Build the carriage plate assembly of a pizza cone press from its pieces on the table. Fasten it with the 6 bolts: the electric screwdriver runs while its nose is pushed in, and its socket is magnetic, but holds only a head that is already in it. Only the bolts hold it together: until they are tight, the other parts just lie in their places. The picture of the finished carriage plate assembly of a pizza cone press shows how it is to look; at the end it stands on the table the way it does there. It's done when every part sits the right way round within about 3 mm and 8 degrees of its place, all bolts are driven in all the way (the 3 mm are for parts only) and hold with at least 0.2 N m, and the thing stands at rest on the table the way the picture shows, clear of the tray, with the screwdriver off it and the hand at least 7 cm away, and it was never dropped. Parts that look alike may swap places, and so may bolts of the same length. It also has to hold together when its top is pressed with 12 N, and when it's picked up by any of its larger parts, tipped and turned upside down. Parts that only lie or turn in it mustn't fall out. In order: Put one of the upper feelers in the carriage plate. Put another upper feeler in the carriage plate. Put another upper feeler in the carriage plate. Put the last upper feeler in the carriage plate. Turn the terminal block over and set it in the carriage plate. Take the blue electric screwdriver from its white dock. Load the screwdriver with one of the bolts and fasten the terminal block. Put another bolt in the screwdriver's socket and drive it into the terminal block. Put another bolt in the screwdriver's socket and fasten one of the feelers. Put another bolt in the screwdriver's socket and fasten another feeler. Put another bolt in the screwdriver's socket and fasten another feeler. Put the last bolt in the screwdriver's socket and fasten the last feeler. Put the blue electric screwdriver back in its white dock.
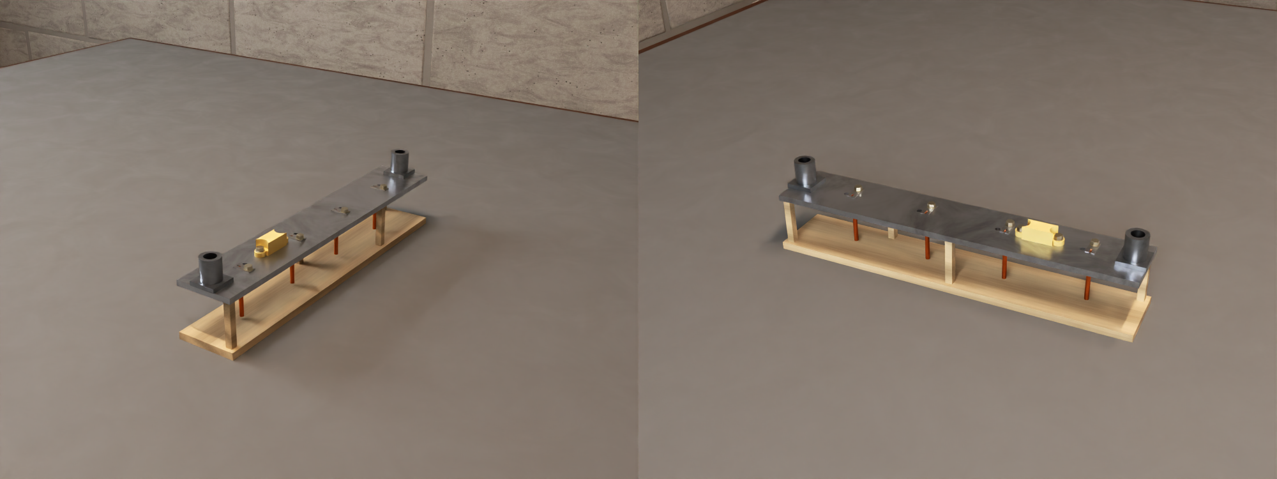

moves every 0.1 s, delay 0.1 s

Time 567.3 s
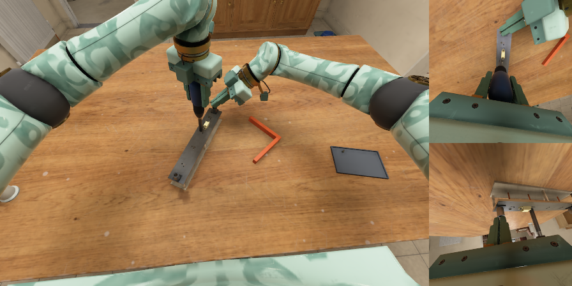C558 R498610357429570493510500400002e583558306 L490585335500600501584501446036e430550300

L500493499
L500489499500500499500
R500500498 L498485498500500498500
R500496496500500500500 L495484497501500496500
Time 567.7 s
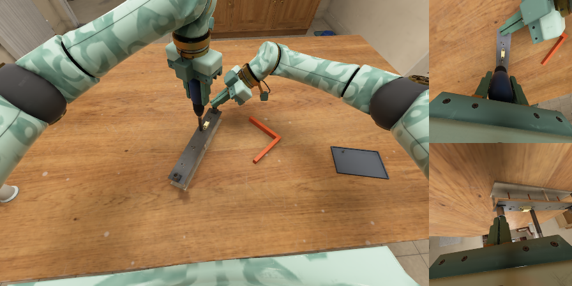C558 R498610357429570493510500400002e583558305 L490582334500600501584500446036e429548300

R498492489500500502500 L490480494501500492500e480500495
R496489479500500505500 L486476491501500488500
R493491466500500508500 L483474489501500484500
R491495457499500511500 L483477488501500483500
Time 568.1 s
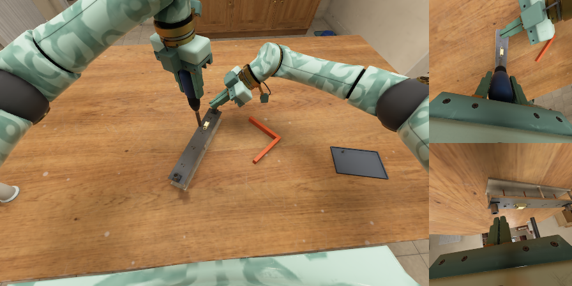C558 R497608353427568493509500400002e587559304 L486575332511599503584492446036e421548298

R491496456499500512500 L487485491501500485500
R493497459499500511500 L493493494500500489500
R495498470499499508500 L499499497500500494500
R497499481499499505500 L501501499
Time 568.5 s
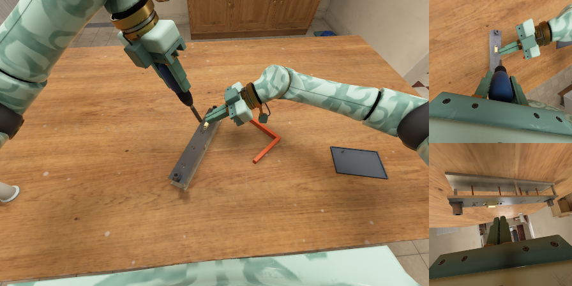C558 R494606336418557493509501400002e598565297 L481569329532595504580475446036e410553294

R498500491499500503500
L500500499
R500499499500500500500
hold
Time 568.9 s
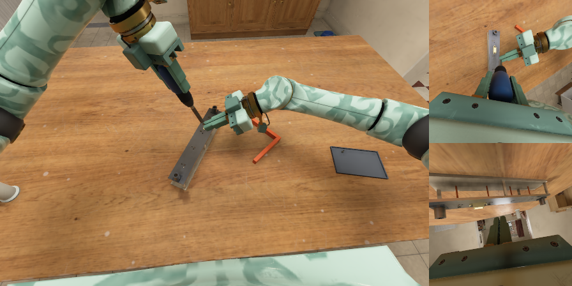C558 R493606331415552492509500400002e600567294 L481569329534594504580474446036e410555293

hold
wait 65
R499498499
R499496499
R498495499
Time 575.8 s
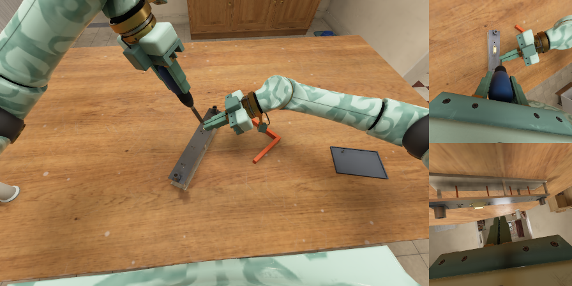C558 R493606331415552492509500400002e599567294 L481569329534594504580474446036e410555293

R499495499
R499496499
R499497500
R499497499
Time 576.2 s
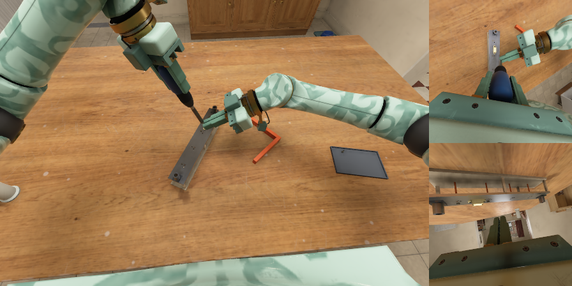C558 R492604331415552492509500400002e599566295 L481569329534594504580474446036e410555293

R499497499 L500498499501501500500
L500499499503507500500e504506500
L500500499505513500500
L501500500506516500500
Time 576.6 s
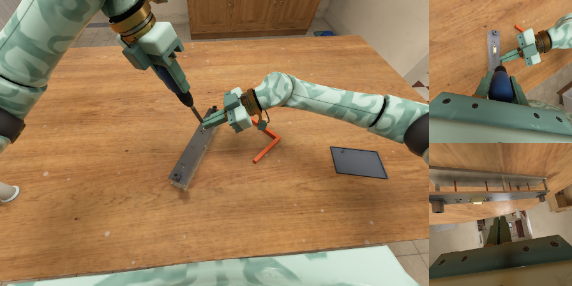C558 R492604331415553492509500400002e599565295 L481569328534594504578475442036e410555293

L501500500506517500500
L501500499506517500500
L501500499506517500500
L501499499506517500500
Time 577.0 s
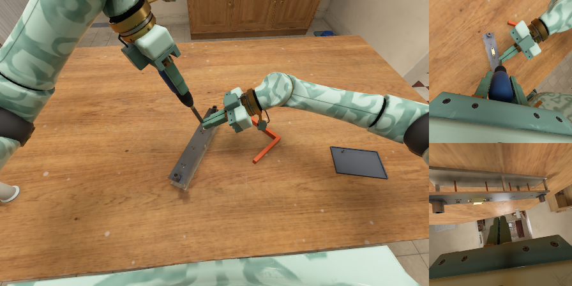C558 R492604331415553492509500400002e599565295 L480569328534594504561481424036e412557293

L501499499506516500500
L501500499503507500500
L500499499500499499500e496497500
L500499500499497499500
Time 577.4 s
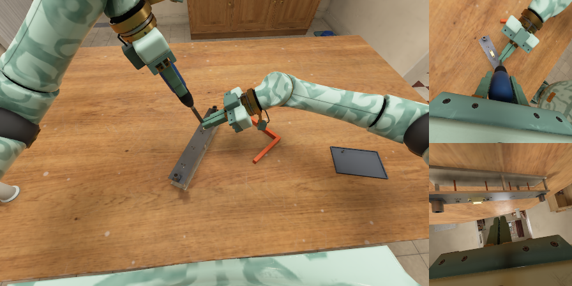C558 R492603331415553492509500400002e599565295 L480570328534594504545487412036e413559293

hold
hold
hold
hold
hold
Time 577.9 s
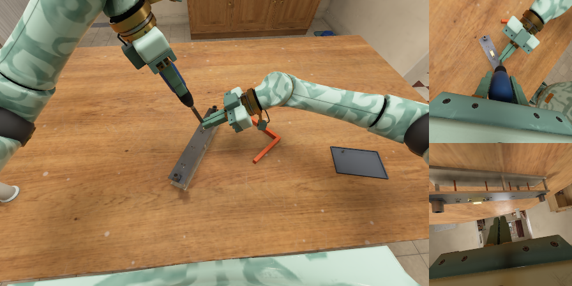C558 R492603331415553492509500400002e599565295 L480569328534594504548486413036e412557293

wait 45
R499499499500500500514
R499499499500500500509
hold
L500498499
R501500500
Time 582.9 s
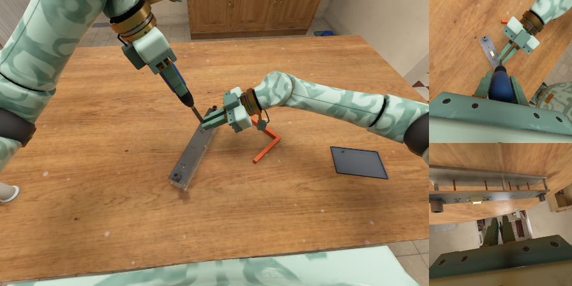C558 R492603331415553492509500400011e599565295 L480569328535594504548486413036e412558293

R504499500 L499497498500499501500
R509498500 L499497496500499504500
R519498499502499498500 L502501490499500509500
R530500498503498495500 L504508485499501513500
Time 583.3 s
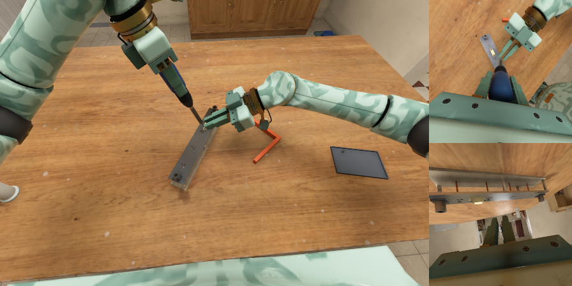C558 R494603331415553492509500400011e601565294 L480569327531595504549488414036e412556294

R541503498505497492500 L506516482499501517500
R548506496506496489500 L506521482498500518500
R552509495507495487500 L505520487499500514500
R554510494508494486500 L502515493500500509500e507491503
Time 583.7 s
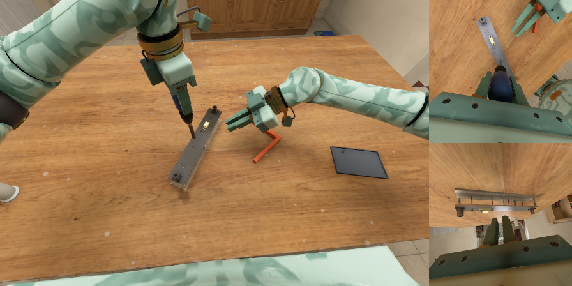C558 R512605330423564493514506401011e610560290 L483577321507600501550498414036e415548297

R555510493508493485500 L500509497500501504500
R556509494507493484500 L500504499
R556510494506493484500 L500502499499500500500
R556510494506493485500
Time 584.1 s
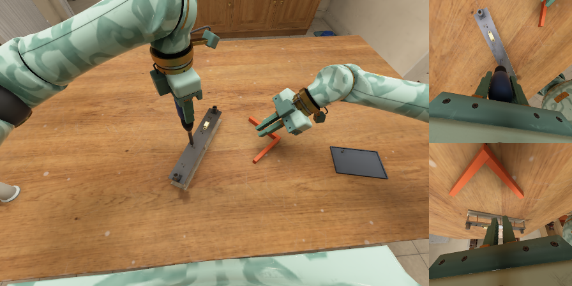C558 R535609328439579495525513404011e620552282 L483581320502600501549500413036e417547298

R557510494506492485500
R557509494506492484500
R557509494506492484500 L500498499
R556509494505491484505e511488483
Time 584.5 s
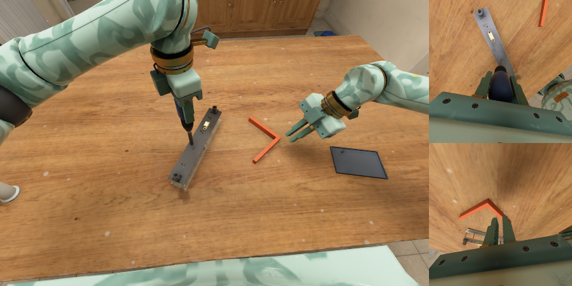C558 R559613325458591497538515409011e627547273 L483582320501600501550500413036e417547298

R556508495504491484500
R556508495504491484497
R556508494503491484500
R555509494503491484500
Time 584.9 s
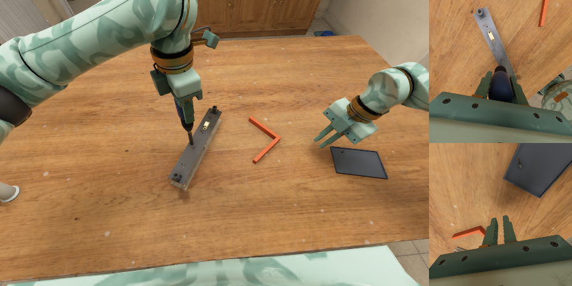C558 R582617323479598499552510415013e631543266 L483581320501600501550500413036e417547297

R548511495502492485500
R537514496502493487500
R524515498501495490500
R513514499501497494500
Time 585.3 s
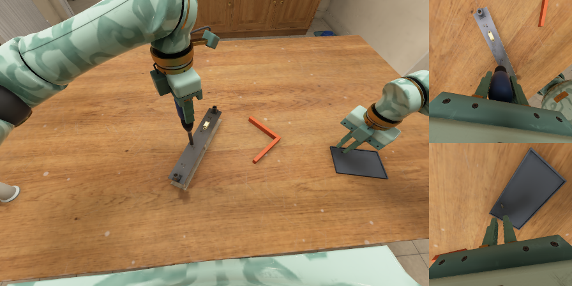C558 R600622321498600500563502422013e634542260 L483581320501600501550500413036e417547298

R505510500
R501507500
R500503500500500499500
hold
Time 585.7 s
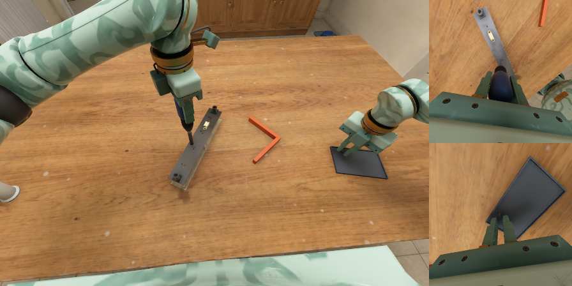C558 R602627321501600500564500423013e633543261 L483581320501600501550500413036e417547298

hold
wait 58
R500501499
R500503499 L499499500
R500505499 L499500500
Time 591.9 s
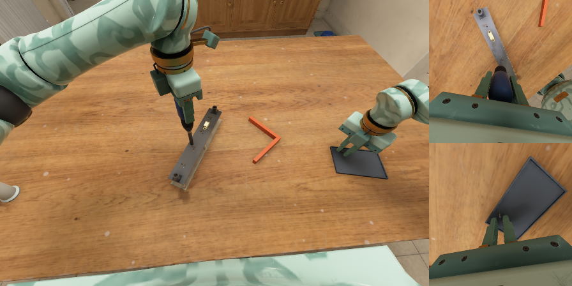C558 R602627321502600500564499423013e633543261 L483581320501600501550500413036e417547298

R500504499
R500503499 L500500499
R500502499 L500500499
L500501499
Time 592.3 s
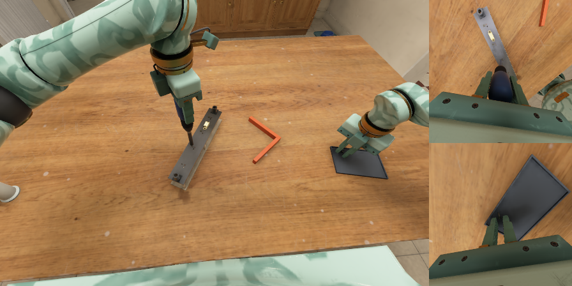C558 R602629321502600500564499423013e633544262 L483582320501600501550500413036e417548297

hold
L500500499
R500499499500500500487
hold
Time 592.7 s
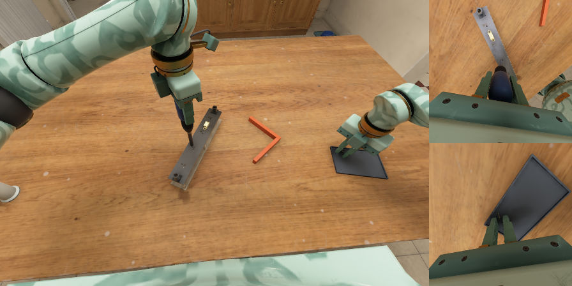C558 R602629321502600500564499423013e633544262 L483583320501600501550500413036e417548297

hold
R500500500
hold
R500499497
R499498492
R499498489
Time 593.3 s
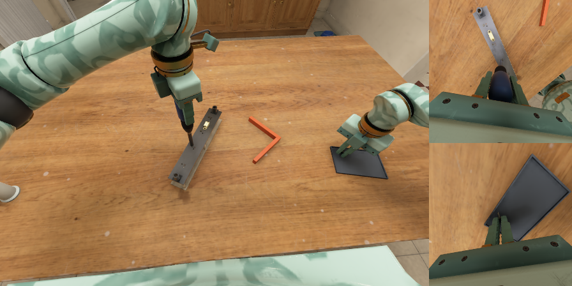C558 R602629320502600500564499423006e633544262 L483583320501600501550500413036e417548297

R500499489
R500500492
hold
R500500499
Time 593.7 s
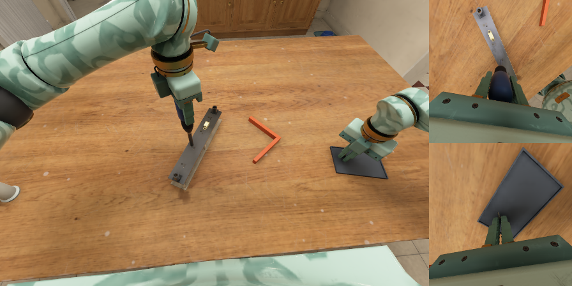C558 R602629316502600500564499423006e634543259 L483583320501600501550500413036e417548297

R500500500500500500514
R502500501500500500507
R506500504
R509499507
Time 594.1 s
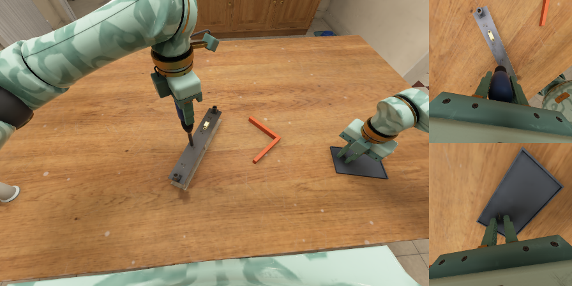C558 R602629316502600500564499423013e634543259 L483583320501600501550500413036e417548297

R510498508
R507498506
hold
hold
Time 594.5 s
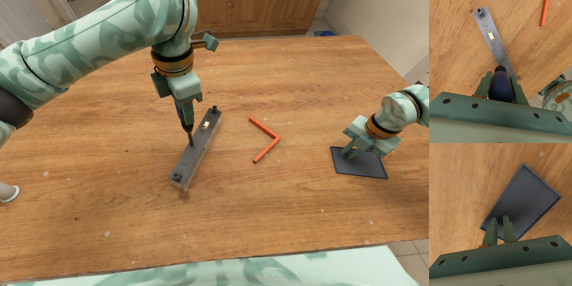C558 R606629319501600500564499423013e634544260 L483583320501600501550500413036e417548297

hold
hold
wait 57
R501500500500498500497
R501501501501495500500 L500499500
